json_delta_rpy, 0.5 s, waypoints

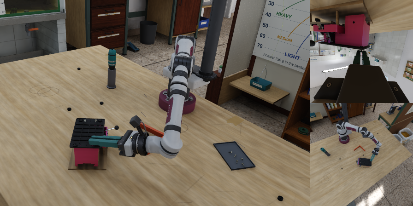R 541 134 116, 49 -85 -21, 87 50 0, 6. Camera 973 785 699, -63 -60 -49, -72 68 9

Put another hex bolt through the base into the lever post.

{"arm": {"position": {"x": 0.3, "y": 0.0, "z": -3.3}, "grip": 0.00}}
